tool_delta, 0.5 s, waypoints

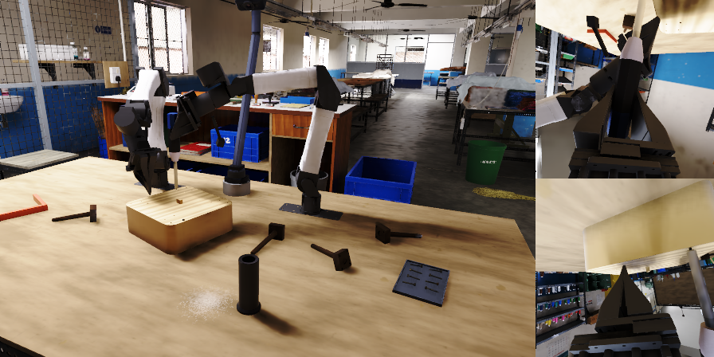R -338 363 1014, 44 68 -59, 80 1 61, 0. L -272 213 1075, -88 42 -23, 26 1 -97, 33. Camera 1220, 0 30 95, 100 -2 0

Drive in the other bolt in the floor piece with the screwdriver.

R500500500500500500500 L500500500500500500490
